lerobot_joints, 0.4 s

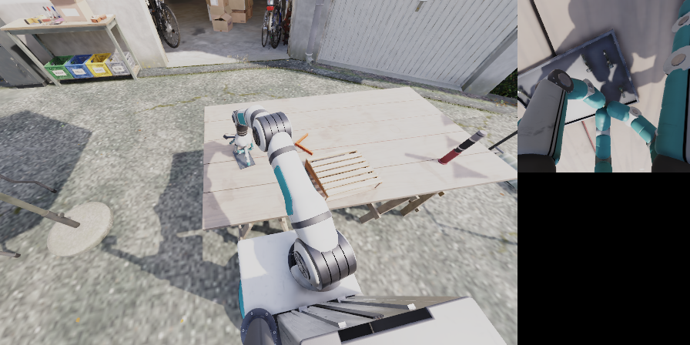R joints -11 63 61 0 55 77, 738 128 779, 0 -1 -100, 41 -91 0, 6, tips 0 -11 130, 106 -34 136, 7 9 131, -7 8 131, -102 -33 137. Torso joints 637. Base. Head -11 55. Camera 15 174 1573, 57 -11 -82, -18 -98 0
{"j1.pos": -10.8, "j2.pos": 63.2, "j3.pos": 61.2, "j4.pos": -0.1, "j5.pos": 55.5, "j6.pos": 76.9, "grip.pos": 4, "thumb_x.pos": 0.0, "thumb_y.pos": -11.3, "thumb_z.pos": 130.4, "index_x.pos": 105.6, "index_y.pos": -34.5, "index_z.pos": 135.7, "middle_x.pos": 7.3, "middle_y.pos": 9.0, "middle_z.pos": 130.7, "ring_x.pos": -7.0, "ring_y.pos": 8.3, "ring_z.pos": 130.6, "little_x.pos": -102.2, "little_y.pos": -32.9, "little_z.pos": 137.5, "t1.pos": 637.1, "forward.pos": 0.0, "left.pos": 0.0, "turn_left.pos": 0.0, "pan.pos": -10.6, "tilt.pos": 54.7}

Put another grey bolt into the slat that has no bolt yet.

{"j1.pos": -8.2, "j2.pos": 62.1, "j3.pos": 62.5, "j4.pos": 7.7, "j5.pos": 56.5, "j6.pos": 73.3, "grip.pos": 3, "thumb_x.pos": 0.0, "thumb_y.pos": -10.6, "thumb_z.pos": 130.2, "index_x.pos": 105.4, "index_y.pos": -34.4, "index_z.pos": 136.1, "middle_x.pos": 6.5, "middle_y.pos": 8.0, "middle_z.pos": 130.5, "ring_x.pos": -6.4, "ring_y.pos": 7.7, "ring_z.pos": 130.3, "little_x.pos": -100.1, "little_y.pos": -32.2, "little_z.pos": 138.9, "t1.pos": 637.1, "forward.pos": -0.1, "left.pos": 0.1, "turn_left.pos": 0.0, "pan.pos": -10.6, "tilt.pos": 54.6}
